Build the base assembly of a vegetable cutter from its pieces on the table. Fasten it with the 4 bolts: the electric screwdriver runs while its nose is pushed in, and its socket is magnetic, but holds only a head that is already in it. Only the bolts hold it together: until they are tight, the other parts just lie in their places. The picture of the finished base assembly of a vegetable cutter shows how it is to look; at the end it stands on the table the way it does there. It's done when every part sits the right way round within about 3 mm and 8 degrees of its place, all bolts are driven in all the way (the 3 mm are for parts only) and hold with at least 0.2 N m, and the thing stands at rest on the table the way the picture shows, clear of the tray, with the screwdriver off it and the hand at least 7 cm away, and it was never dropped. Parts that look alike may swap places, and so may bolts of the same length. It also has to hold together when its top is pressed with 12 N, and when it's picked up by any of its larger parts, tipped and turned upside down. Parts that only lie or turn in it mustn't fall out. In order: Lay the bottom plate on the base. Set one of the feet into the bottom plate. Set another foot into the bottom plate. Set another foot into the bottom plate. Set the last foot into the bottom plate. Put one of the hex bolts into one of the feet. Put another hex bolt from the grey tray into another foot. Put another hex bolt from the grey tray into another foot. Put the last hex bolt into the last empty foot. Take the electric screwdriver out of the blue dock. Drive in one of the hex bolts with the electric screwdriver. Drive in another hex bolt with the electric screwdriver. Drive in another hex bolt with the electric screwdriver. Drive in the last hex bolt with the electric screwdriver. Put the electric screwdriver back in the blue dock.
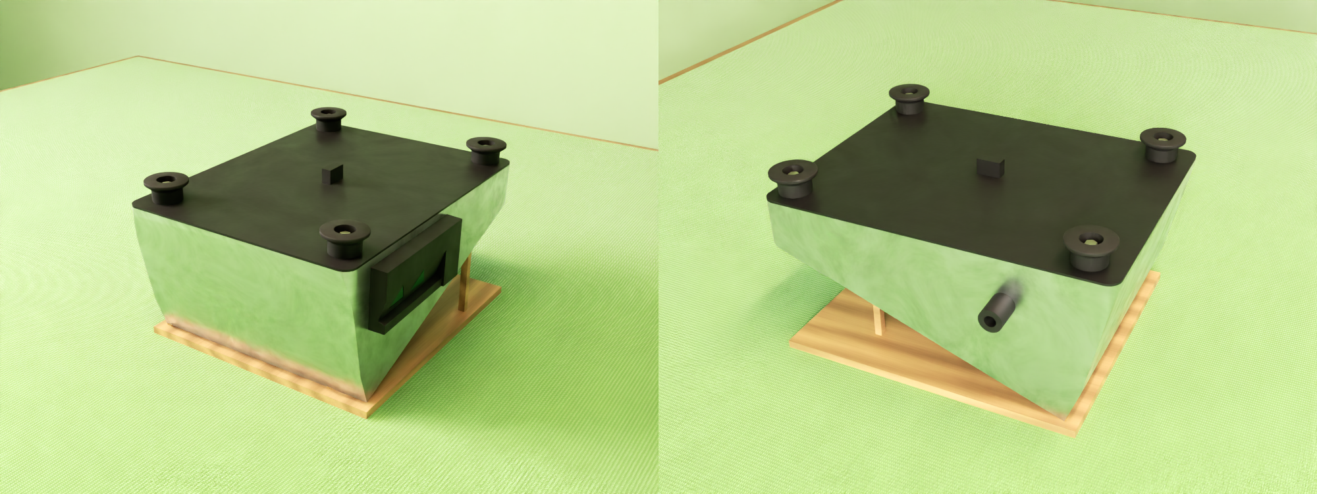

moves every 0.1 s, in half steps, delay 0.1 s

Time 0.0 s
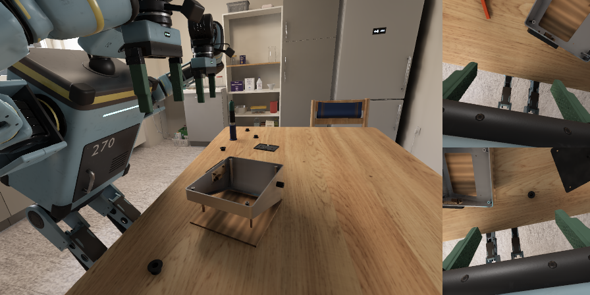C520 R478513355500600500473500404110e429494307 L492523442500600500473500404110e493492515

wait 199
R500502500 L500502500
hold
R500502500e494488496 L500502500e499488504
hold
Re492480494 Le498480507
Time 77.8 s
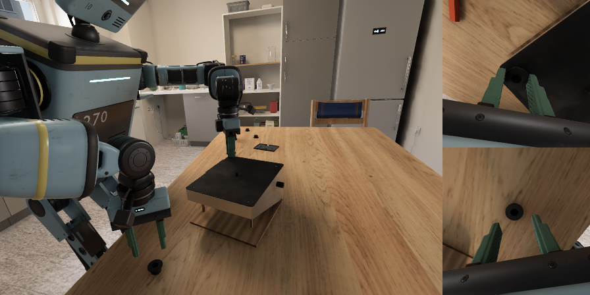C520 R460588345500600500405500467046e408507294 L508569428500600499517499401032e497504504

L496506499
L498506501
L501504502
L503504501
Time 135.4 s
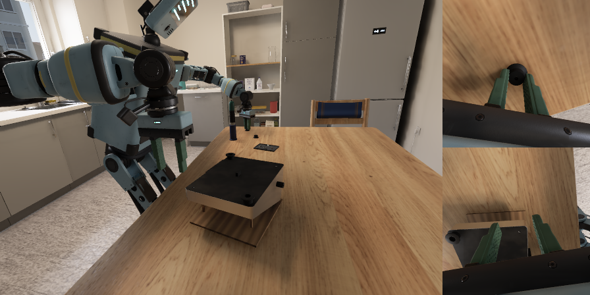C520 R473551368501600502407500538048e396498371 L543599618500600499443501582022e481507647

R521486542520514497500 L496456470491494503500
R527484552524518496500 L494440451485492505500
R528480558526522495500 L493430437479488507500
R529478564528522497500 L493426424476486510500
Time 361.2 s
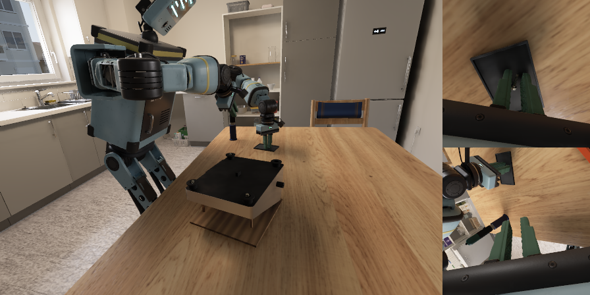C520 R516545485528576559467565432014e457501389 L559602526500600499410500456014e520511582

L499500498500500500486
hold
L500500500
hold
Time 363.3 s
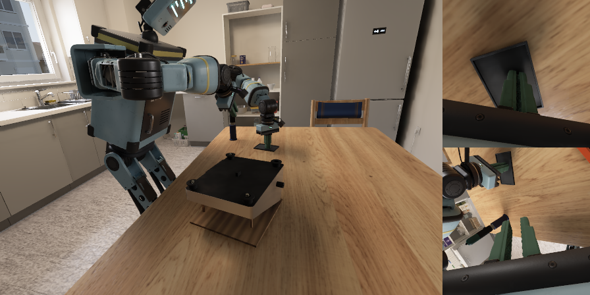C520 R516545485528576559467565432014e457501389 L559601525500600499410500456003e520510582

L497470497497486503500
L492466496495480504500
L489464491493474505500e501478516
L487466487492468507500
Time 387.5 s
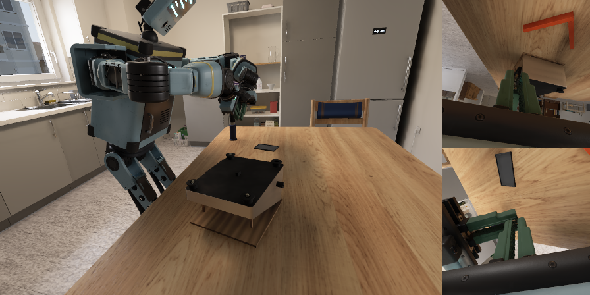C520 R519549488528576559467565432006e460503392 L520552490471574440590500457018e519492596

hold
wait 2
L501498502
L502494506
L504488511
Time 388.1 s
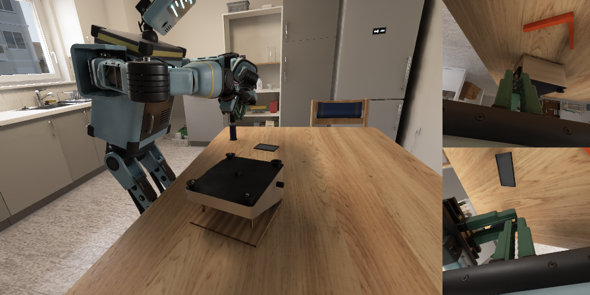C520 R519549488528576559467565432006e460503392 L520552490471574440590500457012e519492596

L508480523502500499500
R502500495 L512474540507500495500
R506500485496500501500 L514468559511500494500
R509502470493500505500 L515468575514500493500
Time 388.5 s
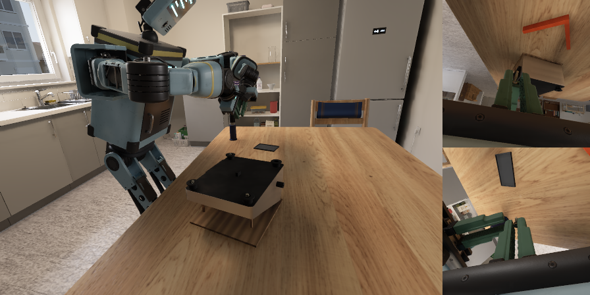C520 R520549487528576559467565432006e460503392 L522547497473577442590499457012e517487603

R513502453489500506500 L514472590520500491500e474460553
R521504433486500507500 L516476600524500490500
R526504417480500509500 L515478605524500490500
R531508407478500510500 L513480605522502490500e463472557
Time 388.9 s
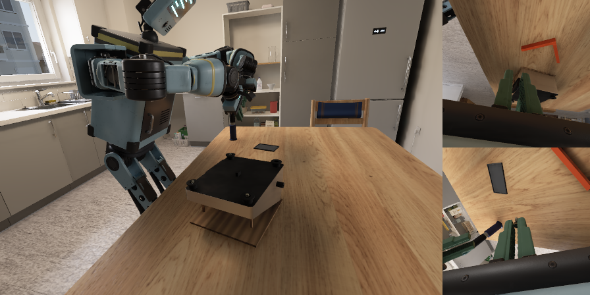C520 R523549476524582552464557426006e458500390 L525541516479586454590499457012e510480615

R532508402478500510500 L511482606524502490500
R530508398478500510500e499478498 L511484606524500490500
R529508401476500510500 L511484606524500490500
R529510401476500510500 L512484608524500490500
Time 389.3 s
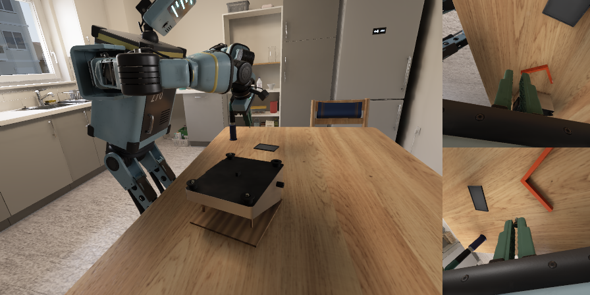C520 R529551457519590540461544419006e457498389 L528538536485593466590499457012e504477624

R532512402477500512500 L512484608524500490500
R533512400476500510500 L511484606524500490500e457496542
R532514402476500510500 L511486606526500489500
R530516403478500510500 L509488600524500490500
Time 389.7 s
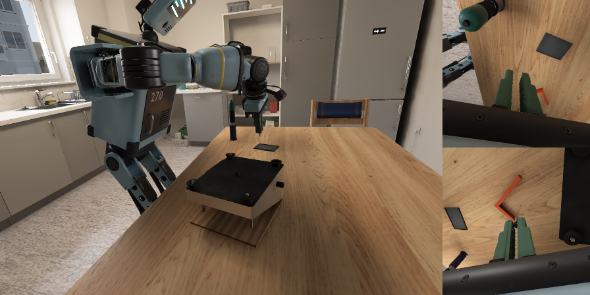C520 R536553433510597522458524412006e460495392 L530534562494599484590499457012e492477637

R527524406478502510500 L507492588521500493500
R526526415478502510500 L507490569517500494500
R521528427480500509500 L504492549511502494500
R515526446485500505500 L502498529508502497500
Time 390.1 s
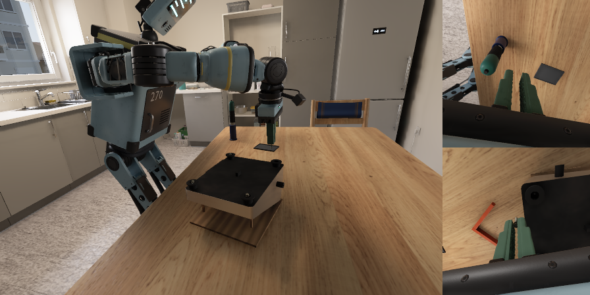C520 R542557416504600509457509410006e464495396 L532532578499600497590500457012e487479642

R508522463489500504500 L500500513504500499500
R505514479
hold
hold
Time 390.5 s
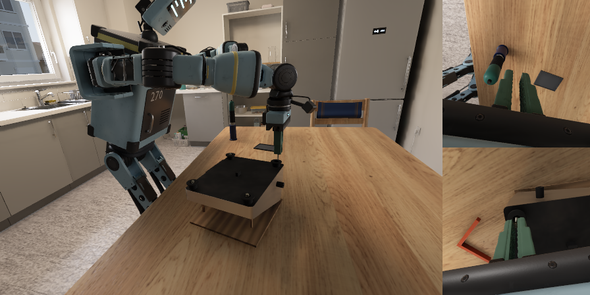C520 R544562407500600501457501410006e468497400 L532532582500600500590500457012e485480643

hold
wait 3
R500500500498500501500
hold
hold
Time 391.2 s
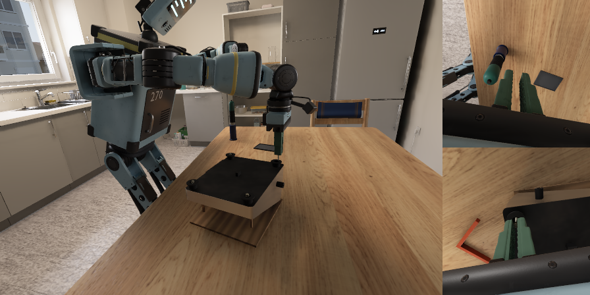C520 R544562407500600500457500410006e468497400 L532532582500600500590500457012e485480643

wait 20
R499502503
R497504503
R495508504
R495508504
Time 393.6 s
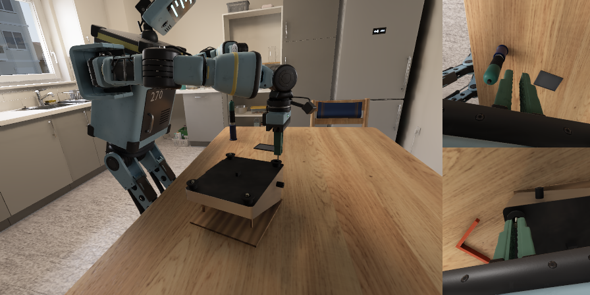C520 R544562407500600500457500410006e467497399 L532532582500600500590500457012e485480643

R495508504
R494508502
R496508501
R500506500
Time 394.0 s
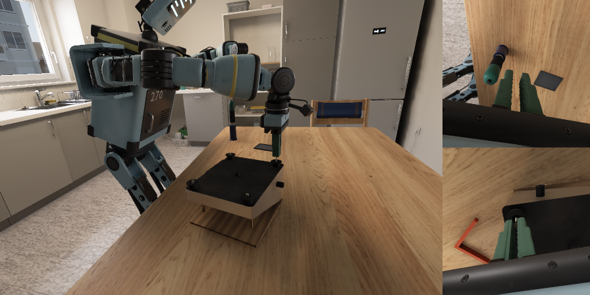C520 R543564408500600500457500410006e467498399 L532532582500600500590500457012e485480643

R502504499
R502504499
R502504499
R500504500
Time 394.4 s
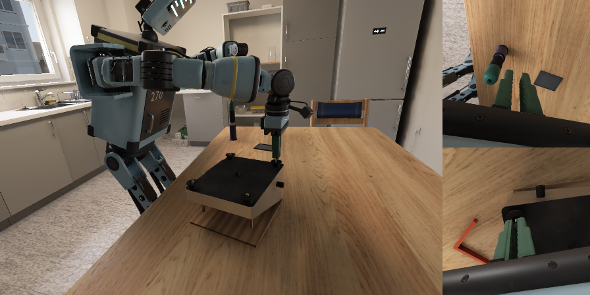C520 R543565408500600500457500410006e467498399 L532532582500600500590500457012e485480643

R499506498
R499506498 L502500499
R500504500
R498504501
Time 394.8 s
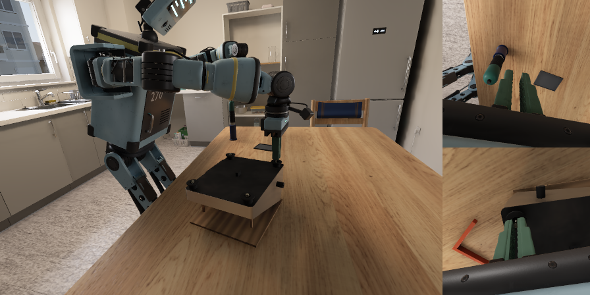C520 R543566408500600500457500410006e467499399 L532532582500600500590500457012e485480643

R498504501
R500506500
R500506500
R500504500
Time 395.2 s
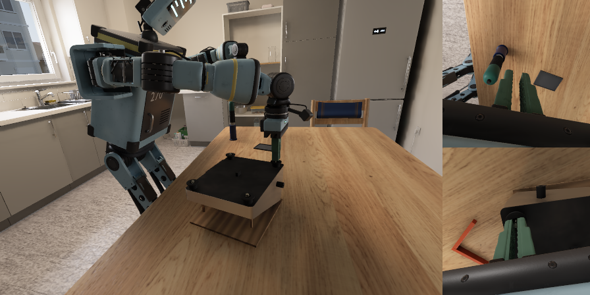C520 R542567408500600500457500410006e467499399 L532532582500600500590500457012e485480643

R500504500
R500506500
R500506500
R500504500
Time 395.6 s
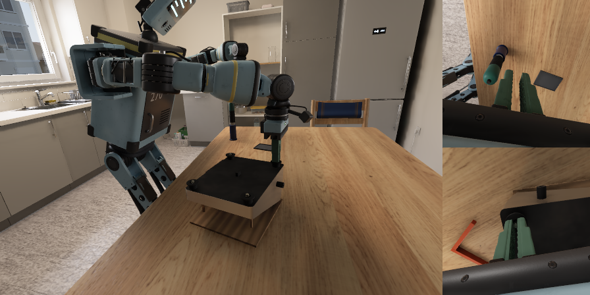C520 R542568408500600500457500410006e467500399 L532532582500600500590500457012e485480643

R500506500
hold
R501508502
R501510502
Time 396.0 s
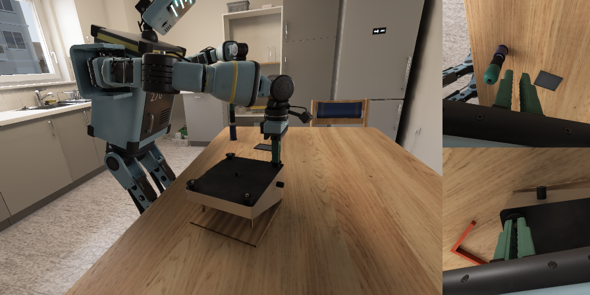C520 R542568408500600500457500410006e467500399 L532532582500600500590500457012e485480643

R500512500
R500500500
hold
hold
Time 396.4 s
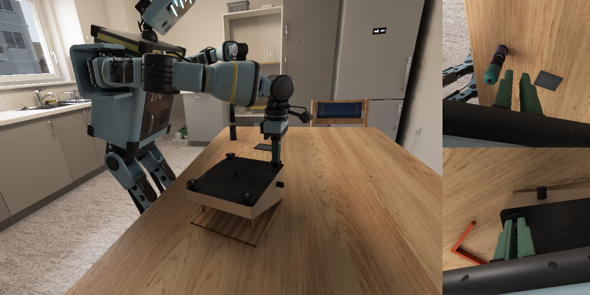C520 R542568408500600500457500410006e467500399 L532532582500600500590500457012e485480643

hold
hold
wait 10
R500500500500500500514
hold
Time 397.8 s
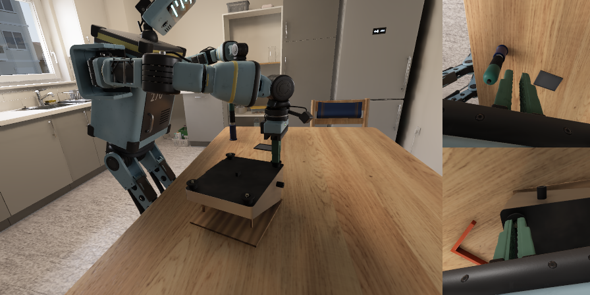C520 R542568408500600500457500410006e467500399 L532532582500600500590500457012e485480643

hold
hold
hold
hold
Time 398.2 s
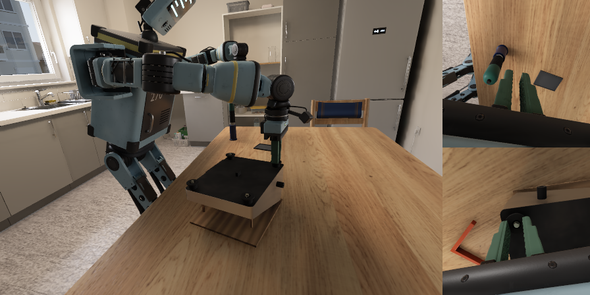C520 R542568408500600500457500410020e467500399 L532532582500600500590500457012e485480643

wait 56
R498494501
R496488501
R484476503
R468466507
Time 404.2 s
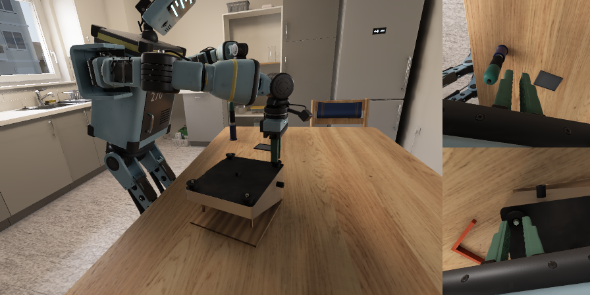C520 R541566408500600500457500410020e466498397 L532532582500600500590500457012e485480643

R446458508
R426458513
R410464514
R400472518
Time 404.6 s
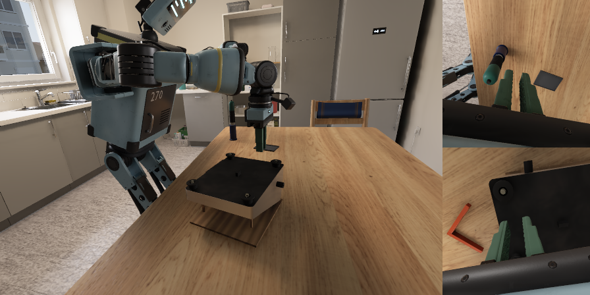C520 R529558410500600499457500410020e457494390 L532532582500600500590500457012e485480643

R396478519
R396482519
R396486517e422490464
R396490519
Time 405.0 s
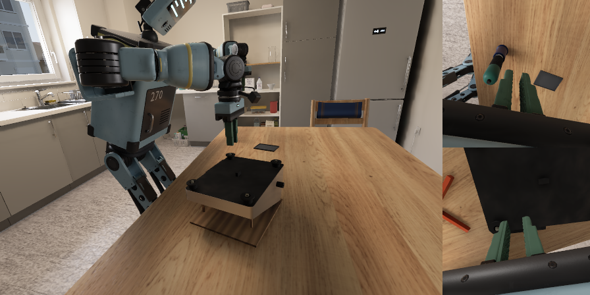C520 R507554414500600499457500410020e441492379 L532532582500600500590500457012e485480643

R407492518503500501500
R422494514
R444496511
R462498507
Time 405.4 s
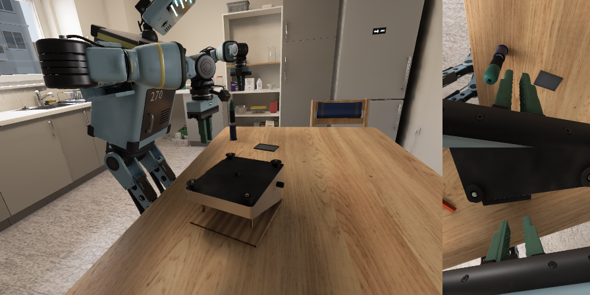C520 R488552417501600500457500410020e426492374 L532532582500600500590500457012e485480643

R480500503
R494500502
hold
hold
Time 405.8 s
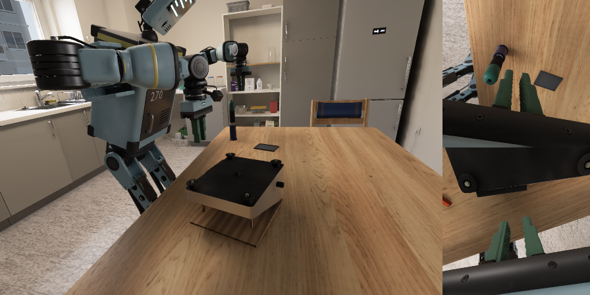C520 R485552418500600500457500410020e422492373 L532532582500600500590500457012e485480643

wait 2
B500499500
B501496500
B502492500
B503488500
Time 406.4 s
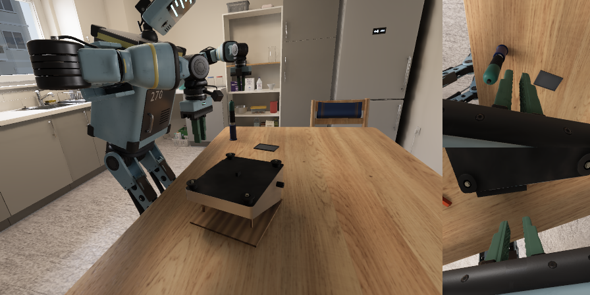C520 R485551417500600500457500410020e422492371 L532532581500600499590500457012e485480642

B503485500
B504483500
B504480500
B505477500
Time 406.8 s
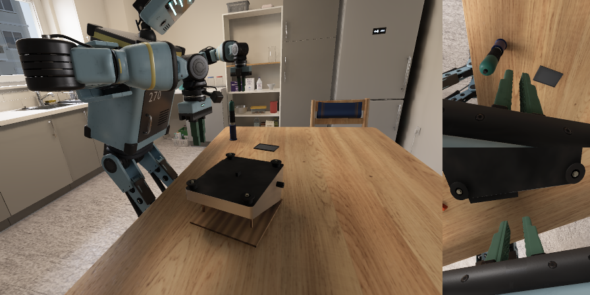C520 R484552410500600500457500410020e422492364 L531532574500600500590500457012e485480634

B506474500
B506471500
B506469500
B507467500
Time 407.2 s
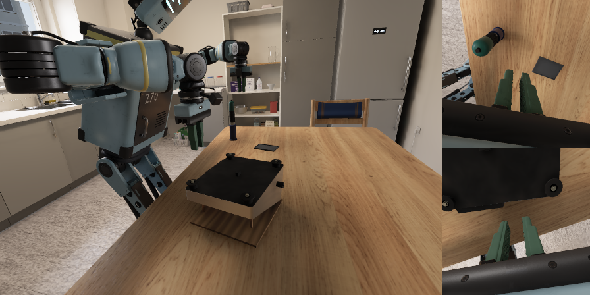C520 R484552399500600500457500410020e421492351 L531532562500600500590500457012e484480622

B508465500
B508464500
B508463499
B508462499
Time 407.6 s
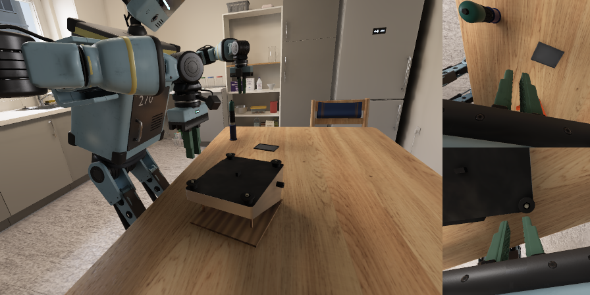C520 R483552385500600500457500410020e421492340 L530532548500600500590500457012e484480610

B508461500
B509461500
B509460500
B509460500
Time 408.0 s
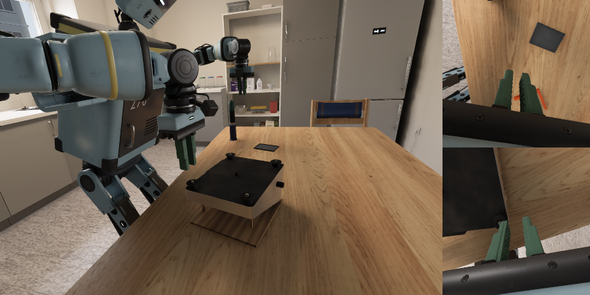C520 R482552366500600500457500410020e419492318 L529532529500600500590500456012e483480588

B508461500
B508462500
B508463500
R500500500 B508464500
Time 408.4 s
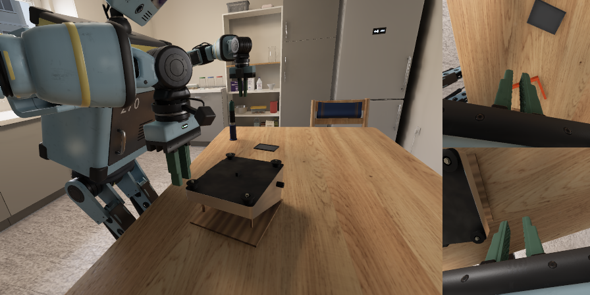C520 R481552351500600500457500410020e418492305 L528532514500600500590500456012e482480576

B508465500
B507467500
B507469500
B506471500
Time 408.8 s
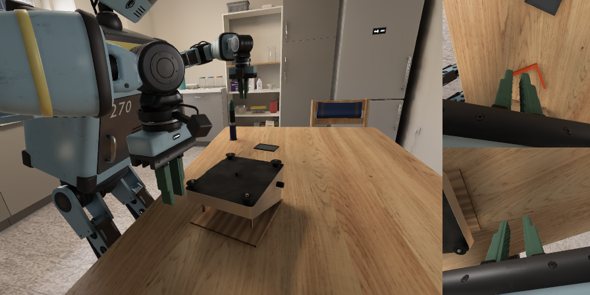C520 R480552333500600501457500410020e417492287 L527532497500600500590500456012e481480557

B506474500
B505477500
B504480500
B504483500
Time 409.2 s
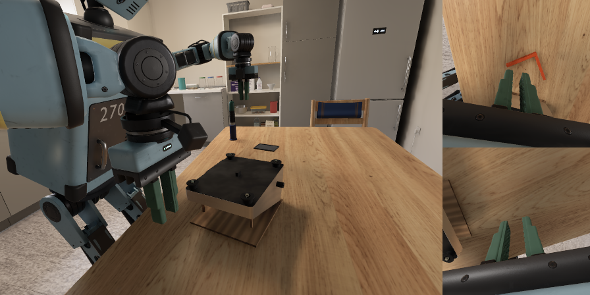C520 R479552322500600501457500410020e417492276 L527532485500600500590500456012e480480546

B503485500
B502488500
B502492500
B501496500
